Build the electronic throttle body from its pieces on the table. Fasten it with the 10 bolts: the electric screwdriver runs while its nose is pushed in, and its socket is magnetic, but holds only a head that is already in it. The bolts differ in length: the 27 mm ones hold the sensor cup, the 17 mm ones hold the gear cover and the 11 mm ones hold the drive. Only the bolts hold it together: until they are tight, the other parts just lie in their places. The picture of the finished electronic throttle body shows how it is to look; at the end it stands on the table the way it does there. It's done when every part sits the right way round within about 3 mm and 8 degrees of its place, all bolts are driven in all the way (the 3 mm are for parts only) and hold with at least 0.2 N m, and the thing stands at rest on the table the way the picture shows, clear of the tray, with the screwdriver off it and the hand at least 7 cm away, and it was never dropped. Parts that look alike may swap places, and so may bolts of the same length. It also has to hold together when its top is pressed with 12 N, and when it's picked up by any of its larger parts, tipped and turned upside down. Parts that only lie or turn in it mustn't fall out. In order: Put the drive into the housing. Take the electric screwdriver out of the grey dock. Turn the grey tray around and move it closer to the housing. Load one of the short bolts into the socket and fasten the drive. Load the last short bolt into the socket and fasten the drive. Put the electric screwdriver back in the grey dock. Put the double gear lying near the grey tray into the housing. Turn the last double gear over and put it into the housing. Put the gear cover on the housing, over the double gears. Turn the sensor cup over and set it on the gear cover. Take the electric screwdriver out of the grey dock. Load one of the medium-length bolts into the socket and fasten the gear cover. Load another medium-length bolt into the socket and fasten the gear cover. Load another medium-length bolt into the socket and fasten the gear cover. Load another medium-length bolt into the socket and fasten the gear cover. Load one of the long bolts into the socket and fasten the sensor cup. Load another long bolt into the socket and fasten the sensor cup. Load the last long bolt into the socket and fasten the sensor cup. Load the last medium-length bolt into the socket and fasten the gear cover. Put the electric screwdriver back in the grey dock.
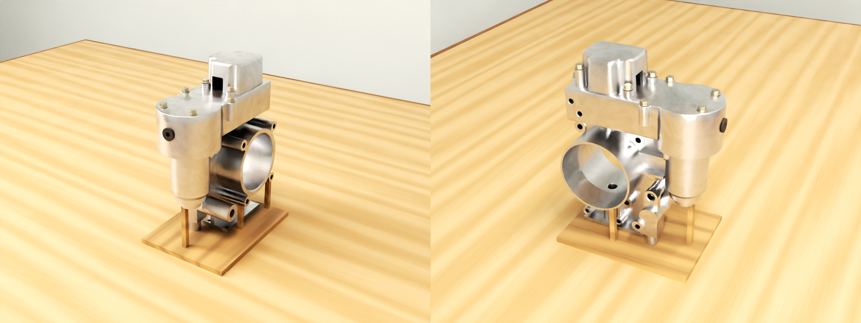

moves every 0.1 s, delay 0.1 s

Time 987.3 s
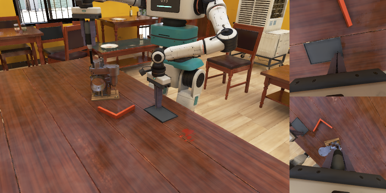C526 R431567525500600498402501522030e434510600 L516638498503600502445500583003e587552490

L496487502502502502500
L492482506504506506500
R500505500 L488479511507511510500
L482477516510515515500
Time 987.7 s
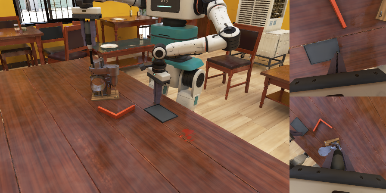C526 R431567525500600498402501522030e434510600 L514632500497600507451492587003e589550489

R499505499 L477477520512519519500
L476477521512521522500
L477477521511520523500
L478476520509519525500
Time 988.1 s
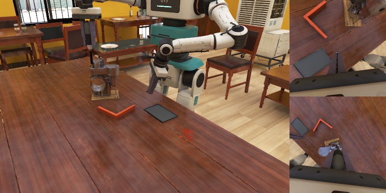C526 R431568525501600498402501522030e434510600 L504621509473592528484467593003e596549489

L478476519507518526500
L477476518506517527500
L476476518505516528500
R500505499 L477477518504515529500
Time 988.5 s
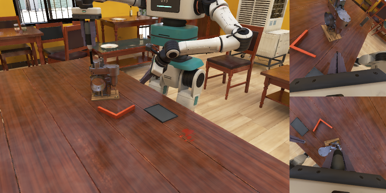C526 R431568525501600498402501522030e434510600 L495610517450572548524459588003e602552491

L477477519503513530500
L478476519502511531500
R500505499 L478475520501509532500
L480476518500507530500
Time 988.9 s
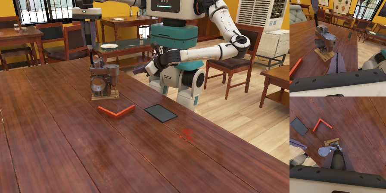C526 R431568525500600498402501522030e434510600 L485599526433542562556474579003e603561496

R500505499 L482478514499505527500
L487482510499504521500
L492488506500502514500
R499505499 L496494503500501508500
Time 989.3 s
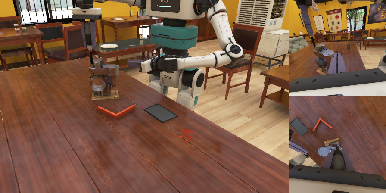C526 R431568525500600498402500522030e434510600 L478590532427516567567497574003e600572503

hold
hold
R500505499
hold
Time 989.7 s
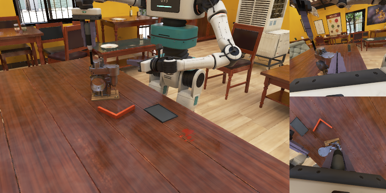C526 R431568525500600498402501522030e434510600 L478590532427513567568500574003e599574505

hold
hold
hold
R500505500
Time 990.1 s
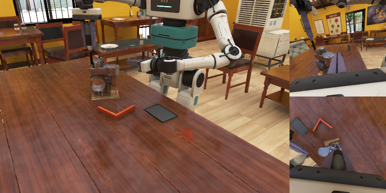C526 R431568525500600498402501522030e434511600 L478590532427513567568500574003e599574505

hold
hold
hold
hold
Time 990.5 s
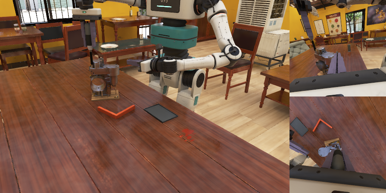C526 R431568525500600498402501522030e434511601 L478590532427513567568500574003e599574505

hold
hold
hold
hold
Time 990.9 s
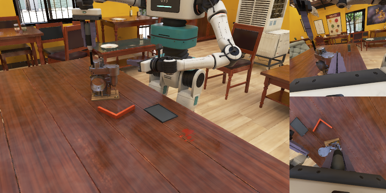C526 R431569525500600498402501522030e434511601 L478590532427513567568500574003e599574505

hold
hold
hold
hold
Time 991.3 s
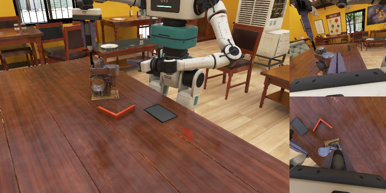C526 R431569525500600498402501521030e434511601 L478590532427513567568500574003e599574505

hold
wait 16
R500503500
R500500499
R501494499
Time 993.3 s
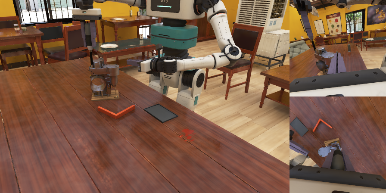C526 R431568525500600498402501522030e434511601 L478590532427513567568500574003e599574505

R505486500500499500500
R511475501500497500500
R522472504500495500500
R532475506500492500500
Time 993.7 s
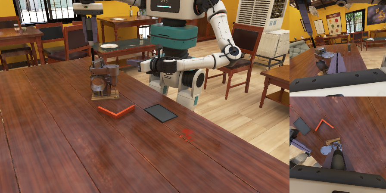C526 R435561525500600498402501519030e435508600 L478590532427513567568500574003e599574505

R538481507500490500500e502486501
R542486507500489500500
R545492508500488500500
R546496509501488499500
